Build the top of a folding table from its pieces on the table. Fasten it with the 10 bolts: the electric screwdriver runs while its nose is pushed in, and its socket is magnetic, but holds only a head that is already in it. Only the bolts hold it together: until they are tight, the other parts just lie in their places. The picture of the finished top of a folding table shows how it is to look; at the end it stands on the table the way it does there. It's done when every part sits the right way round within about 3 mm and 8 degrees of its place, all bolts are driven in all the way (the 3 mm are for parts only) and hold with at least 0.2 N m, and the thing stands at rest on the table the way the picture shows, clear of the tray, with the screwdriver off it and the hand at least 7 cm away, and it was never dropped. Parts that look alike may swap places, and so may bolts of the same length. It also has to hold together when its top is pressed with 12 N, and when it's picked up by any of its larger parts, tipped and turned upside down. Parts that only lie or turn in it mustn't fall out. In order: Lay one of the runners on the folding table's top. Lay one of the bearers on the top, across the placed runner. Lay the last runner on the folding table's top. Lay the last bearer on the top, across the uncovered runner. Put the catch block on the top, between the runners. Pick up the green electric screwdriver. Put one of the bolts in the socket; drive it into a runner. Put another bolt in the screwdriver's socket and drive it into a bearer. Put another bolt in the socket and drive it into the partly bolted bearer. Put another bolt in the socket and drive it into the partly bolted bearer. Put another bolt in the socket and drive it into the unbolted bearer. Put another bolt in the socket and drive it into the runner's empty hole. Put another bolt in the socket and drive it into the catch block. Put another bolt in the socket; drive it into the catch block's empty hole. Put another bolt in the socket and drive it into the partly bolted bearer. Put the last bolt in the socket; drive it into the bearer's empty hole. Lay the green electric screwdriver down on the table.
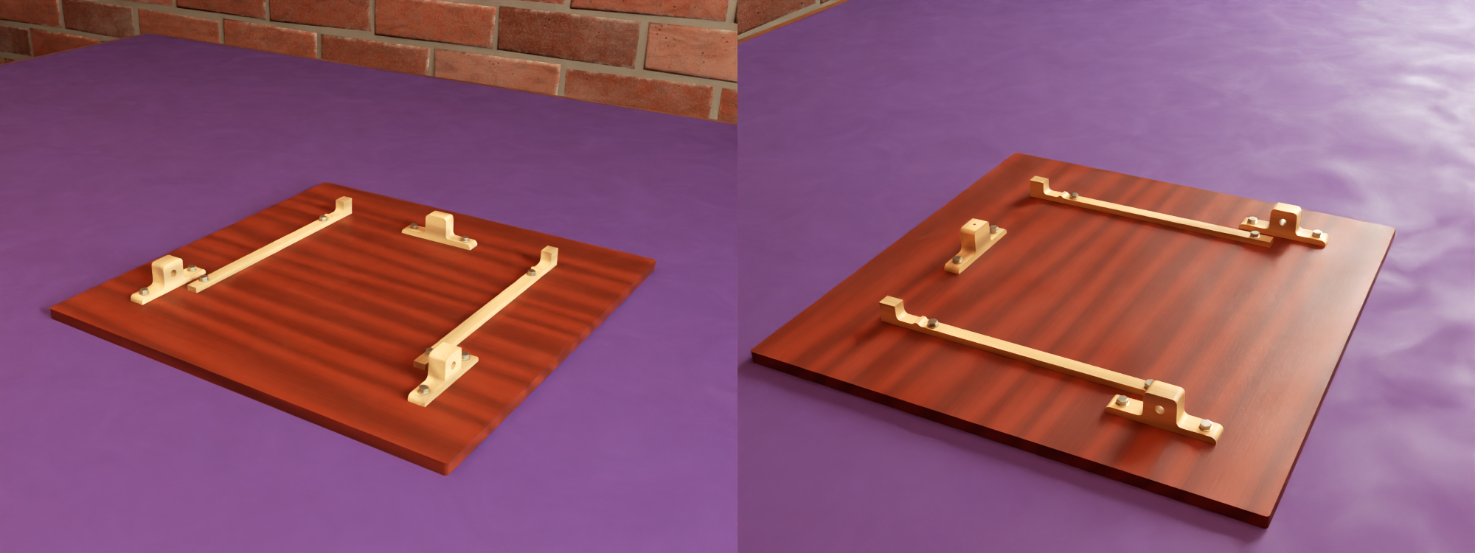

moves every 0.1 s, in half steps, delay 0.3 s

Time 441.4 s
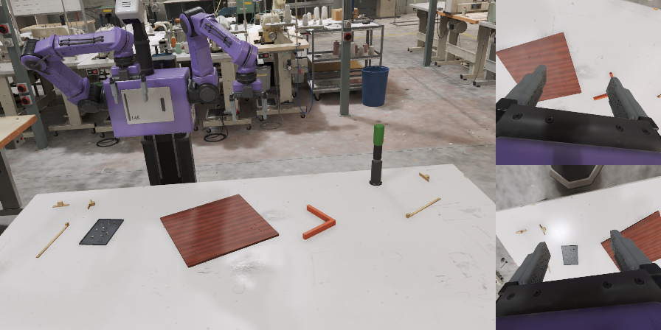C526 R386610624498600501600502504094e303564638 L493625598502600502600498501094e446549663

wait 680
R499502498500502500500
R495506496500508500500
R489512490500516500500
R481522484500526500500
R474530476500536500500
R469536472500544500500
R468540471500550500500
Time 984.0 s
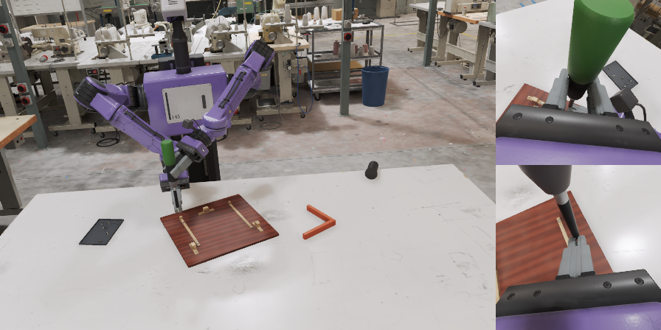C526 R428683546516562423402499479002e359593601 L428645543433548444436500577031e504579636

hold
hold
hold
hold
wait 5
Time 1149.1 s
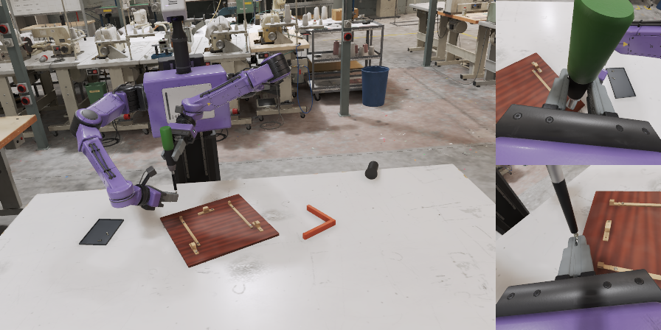C526 R425684569559546566575499434002e349620598 L423644568465548419408500540031e518590635

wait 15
L500502500498498501500
L502504499
hold
L500504500
L498504501
L498506501
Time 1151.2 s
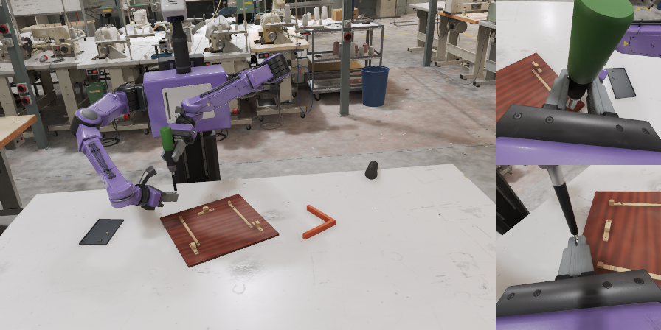C526 R425684569559546566575499434002e349620598 L423644568466547419408500539031e518591635

L498506501
hold
L501504502
hold
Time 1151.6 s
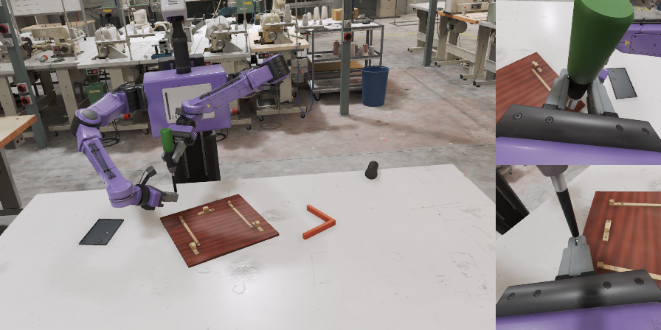C526 R425684569559546566575499434002e349620598 L423645568466547419408500539031e518591634

hold
hold
hold
hold
hold
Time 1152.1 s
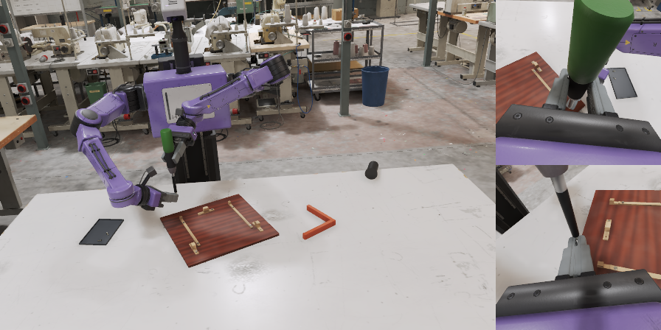C526 R425684569559546566575499434002e349620598 L423645568466547419408500539031e518592634

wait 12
L502502503
L503502505
hold
L503502505
L502502503
hold
hold
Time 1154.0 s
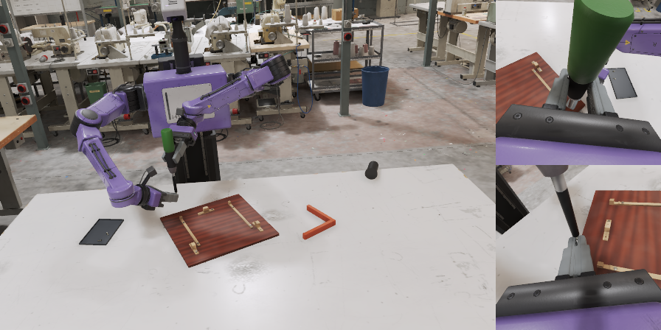C526 R425684569559546566575499434002e349619598 L424646569466547419408500539031e518592634

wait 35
R501498502500502500514
R501498502500502500511
R499500503
hold
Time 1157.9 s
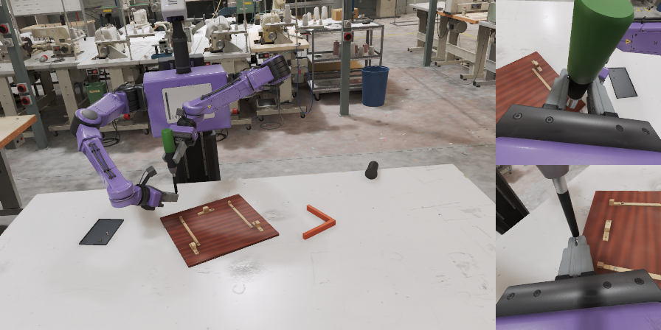C526 R425684569559546566575499434002e349619598 L424646569466547419408500539031e518592634

R493504497 L500494500
R484510486 L500492500
R467516473496502505500 L500484500e497486507
R445520461491506512500 L501472502
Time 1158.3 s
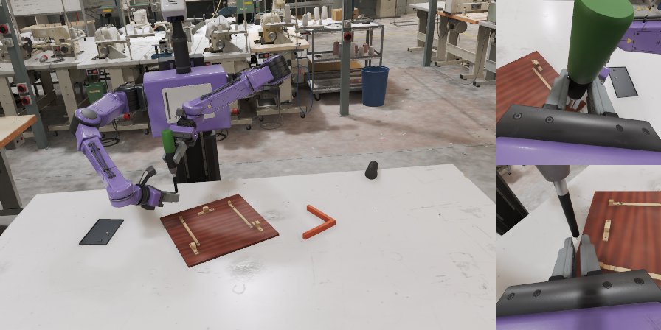C526 R425684569560546566574499433013e349619598 L424646569466547419408500539031e518592634

R425520455485510521500 L512472500500506500500
R409518453480514529500 L534488498499516498500
R403516454476516534500e453460515 L558514495500528500500
R403514454474518537500 L578544494500536500500
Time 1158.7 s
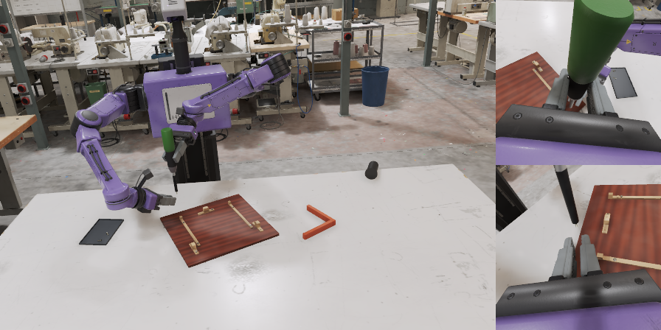C526 R419686565559549564573500432013e348620599 L424644568466547419408500539031e519589636

R405514453472518539500 L581560494498538501500
R405514453472518539500 L569570497500532500500
R404510451472518539500 L551570499500524500500
R401508451472518539500e470462521 L532568499500516500500
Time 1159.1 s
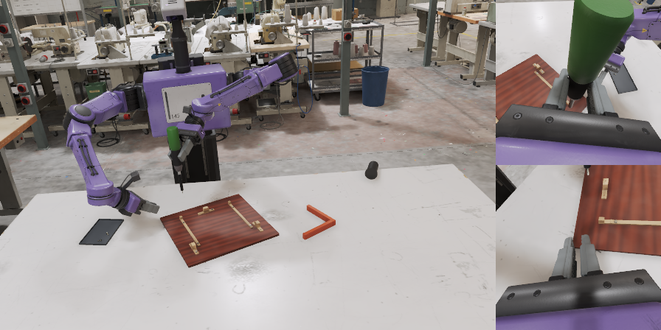C526 R402689556553569550566504425013e341613601 L433647567453547426416500554031e532595641

R398508450472518539500 L519562500
R397510448472518539500 L511554503
R398508450472518539500 L507538503
R403508454473516536500 L504522502
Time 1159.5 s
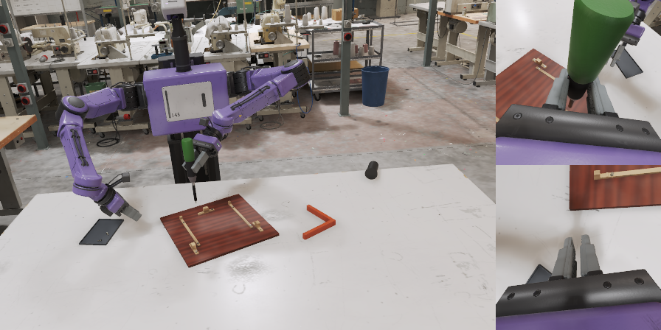C526 R389691549543583535558504419013e336607604 L440657567445547431422500562031e538603645

R414512459477514531503
R433526468483512525500e493494504
R453538477488508519496
R474542488493506511500
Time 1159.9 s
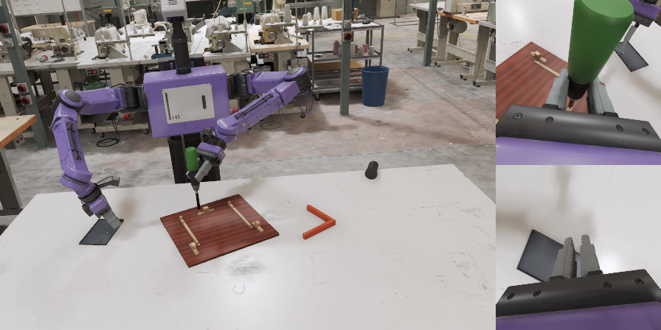C526 R373692541528594519550503413015e334602606 L441663567444547432423501563031e539607645

R488536496
R496522500
R498510501498500501500
hold
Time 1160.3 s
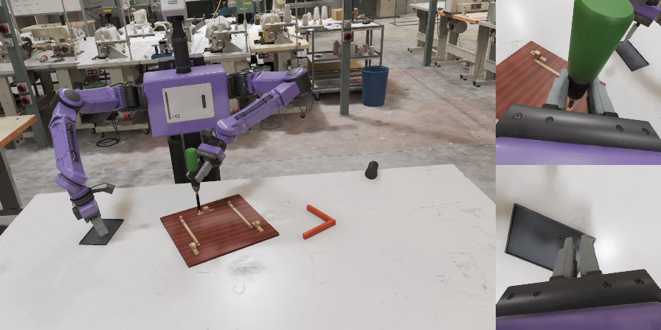C526 R365697538520597512545502411012e334604606 L441664567445547432423500563031e539607644

hold
hold
hold
hold
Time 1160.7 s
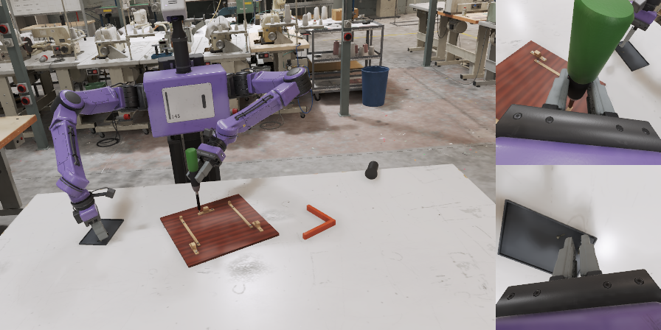C526 R365699538519598511545501411012e334604606 L441663567444547432423500563031e539607644

hold
hold
hold
hold
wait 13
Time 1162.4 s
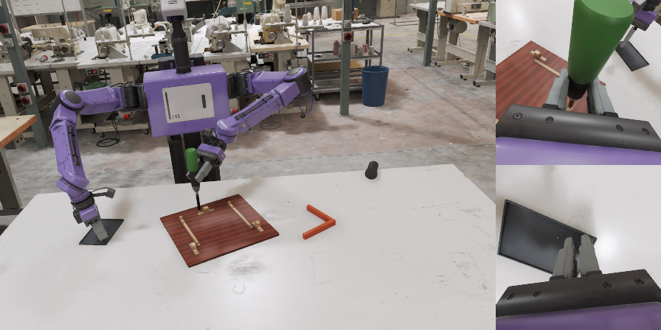C526 R365699538519598511545501411012e334604606 L441663567444547432423500563031e539607644

hold
hold
hold
hold
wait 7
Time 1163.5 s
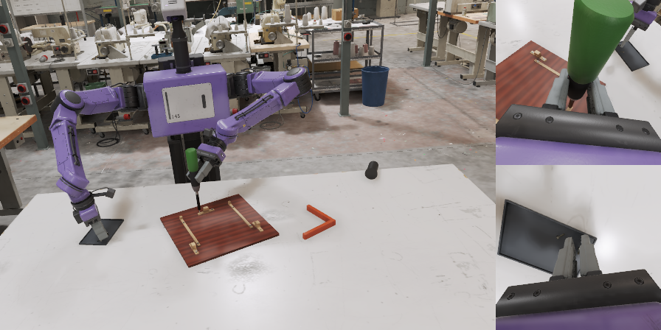C526 R365699538519598511545501411012e334604606 L441663567444547432423500563031e539607644

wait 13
R500502500
R500506500 L499502503
R500510500 L499504503
R499514503 L499508503
R499512503 L501506502
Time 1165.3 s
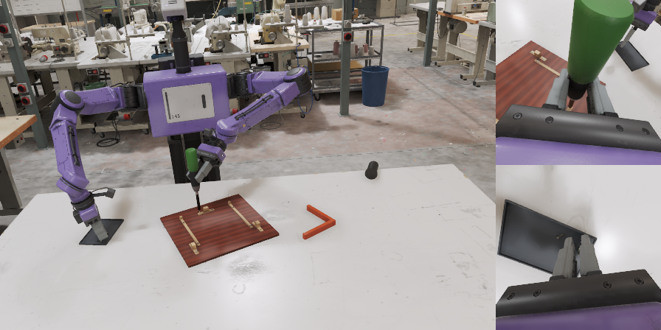C526 R365699538519598511545501411012e334604605 L441663567444547432423500563031e539607644

L501506502
R499504503 L503506501
hold
hold
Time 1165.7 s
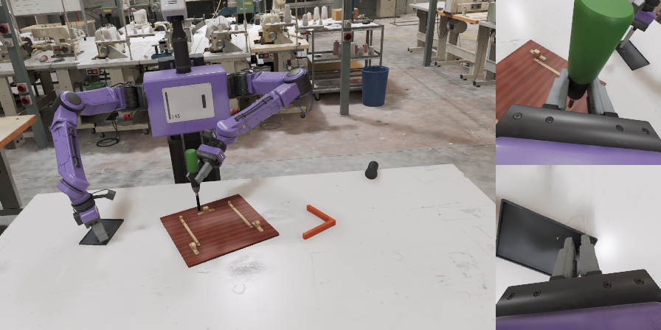C526 R365701538519597511545501411012e334605605 L441665567444547432423501563031e539608644

hold
R500500500500500500488
R500500500 L500504500
hold
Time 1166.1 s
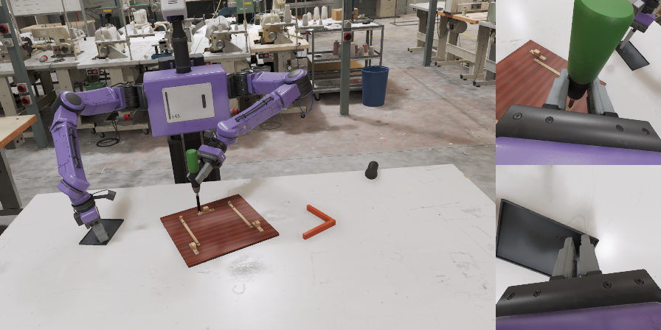C526 R365701538519598511545501411012e334605605 L441665567444547431423500563031e539609644

hold
R500498500
R499492503
R497488507
R496490509
R496498512
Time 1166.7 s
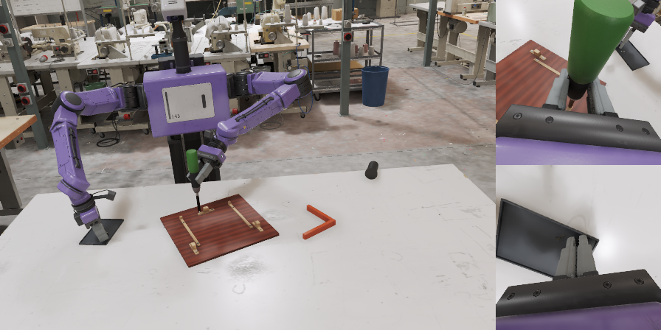C526 R365701538519598511545501411006e334605605 L441665567444547431423500563031e539609644

R496506509
R497512507
hold
R500506500500500500514
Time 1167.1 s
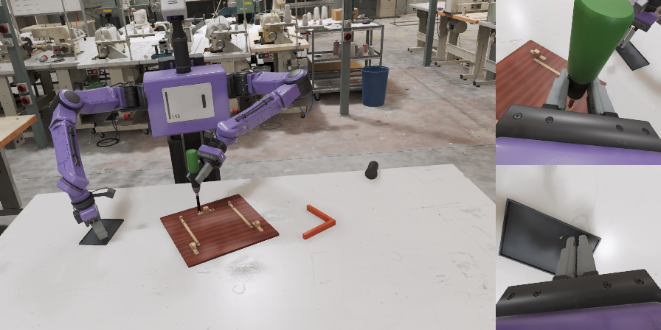C526 R364700540519598511545501411006e333604606 L441665567444547431423500563031e539609644

R500502500500500500506
hold
hold
R500498500
